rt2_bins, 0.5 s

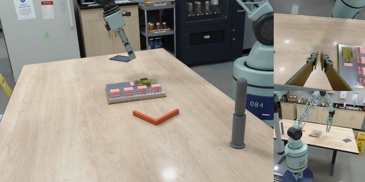R 100 -662 124, -16 31 -94, 85 53 3, 12. Base. Camera 1488 57 550, -83 -42 -38, -43 90 -6

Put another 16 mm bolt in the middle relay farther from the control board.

0 91 103 126 150 141 59 238 128 128 128
